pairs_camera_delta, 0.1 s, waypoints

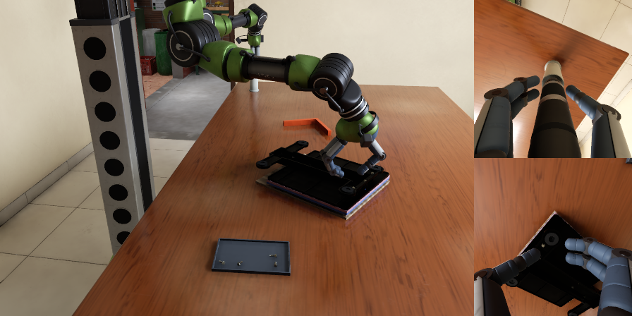R 255 39 898, -3 91 42, -100 0 -7, 34, tips 0 -26 129, 12 25 131, -12 25 131. L 80 -433 1832, 2 91 42, -7 -42 90, 41, tips 0 29 146, 12 -29 147, -12 -29 147. Base. Camera 511, -2 -91 -42

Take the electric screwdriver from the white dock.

R: position x=-1 y=+0 z=+0 rotation rx=-0.1 ry=+0.3 rz=+0.3 grip=-1 thumb thumb_x=+0 thumb_y=+1 thumb_z=+0 index index_x=+0 index_y=+0 index_z=+0 middle middle_x=+0 middle_y=+0 middle_z=+0 | L: position x=+0 y=+0 z=+0 rotation rx=+0.0 ry=+0.0 rz=+0.4 grip=-13 thumb thumb_x=+0 thumb_y=-7 thumb_z=+0 index index_x=+0 index_y=+7 index_z=+0 middle middle_x=+0 middle_y=+6 middle_z=+0 | base forward=+0 left=+0 turn_left=+0.0
